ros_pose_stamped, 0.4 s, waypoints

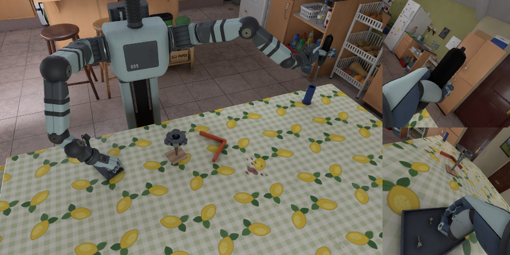R 441 -217 -1, -19 8 -98, 37 93 0, 0, tips 15 34 89, 16 45 91, 5 37 53, -8 36 47. L 353 854 294, 56 83 2, 83 -56 -1, 0, tips 13 -47 98, 19 -45 104, 3 -43 103, -10 -44 102. Base. Camera 1212 -162 882, -69 25 -68, 34 94 1
right_pose: {position: {x: 0.4409, y: -0.2171, z: -0.0006}, orientation: {x: -0.187, y: -0.977, z: -0.019, w: 0.103}}
right_gripper: {position: 0.0000}
right_thumb: {thumb_x: 0.0147, thumb_y: 0.0339, thumb_z: 0.0892}
right_index: {index_x: 0.0158, index_y: 0.0454, index_z: 0.0907}
right_middle: {middle_x: 0.0054, middle_y: 0.0375, middle_z: 0.0526}
right_ring: {ring_x: -0.0082, ring_y: 0.0358, ring_z: 0.0473}
left_pose: {position: {x: 0.3531, y: 0.8538, z: 0.2940}, orientation: {x: -0.621, y: -0.324, z: -0.628, w: 0.338}}
left_gripper: {position: 0.0000}
left_thumb: {thumb_x: 0.0126, thumb_y: -0.0470, thumb_z: 0.0983}
left_index: {index_x: 0.0191, index_y: -0.0447, index_z: 0.1041}
left_middle: {middle_x: 0.0030, middle_y: -0.0426, middle_z: 0.1034}
left_ring: {ring_x: -0.0099, ring_y: -0.0444, ring_z: 0.1024}
base: {forward: 0.0000, left: 0.0000, turn_left: 0.000}

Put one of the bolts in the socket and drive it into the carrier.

right_pose: {position: {x: 0.4407, y: -0.2182, z: 0.0104}, orientation: {x: -0.187, y: -0.977, z: -0.019, w: 0.103}}
right_thumb: {thumb_x: 0.0153, thumb_y: 0.0374, thumb_z: 0.0878}
right_index: {index_x: 0.0168, index_y: 0.0414, index_z: 0.0887}
right_ring: {ring_x: -0.0081, ring_y: 0.0351, ring_z: 0.0480}
left_pose: {position: {x: 0.3528, y: 0.8535, z: 0.2949}, orientation: {x: -0.623, y: -0.325, z: -0.627, w: 0.337}}
left_thumb: {thumb_x: 0.0205, thumb_y: -0.0528, thumb_z: 0.0957}
left_index: {index_x: 0.0171, index_y: -0.0348, index_z: 0.1000}
left_middle: {middle_x: 0.0035, middle_y: -0.0418, middle_z: 0.1022}
